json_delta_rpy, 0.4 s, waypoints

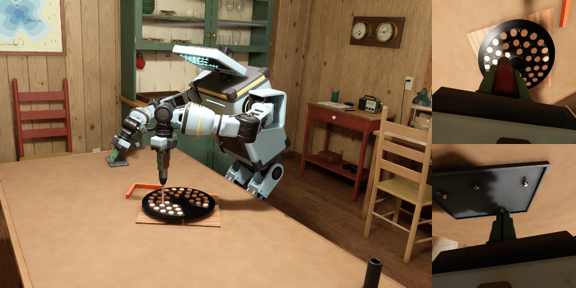R 596 -297 23, 53 3 -84, -7 100 0, 2. L 591 304 193, 0 0 -100, -86 -50 0, 32. Base. Camera 1220 1587 719, -54 -79 -29, -84 54 6

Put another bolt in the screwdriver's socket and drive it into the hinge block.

{"right": {"position": {"x": 0.2, "y": 1.3, "z": 18.3}, "rotation": {"roll": 0.5, "pitch": 0.3, "yaw": 0.0}, "grip": 0.00}, "left": {"position": {"x": 0.2, "y": 0.0, "z": -3.1}, "rotation": {"roll": -0.3, "pitch": 0.0, "yaw": 0.2}, "grip": 0.00}, "base": {"forward": 0.0, "left": 0.3, "turn_left": 0.0}}
